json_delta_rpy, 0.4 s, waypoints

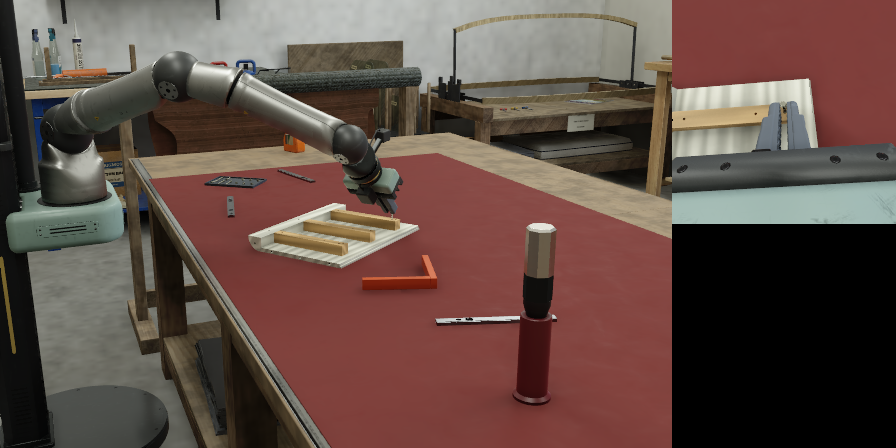R 668 -378 61, 57 39 -72, 57 -82 1, 6. Base. Camera -23 -1872 496, 34 90 -28, 93 -36 -2

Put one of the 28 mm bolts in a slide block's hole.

{"arm": {"position": {"x": -0.2, "y": -0.2, "z": -8.4}, "grip": 0.00}}
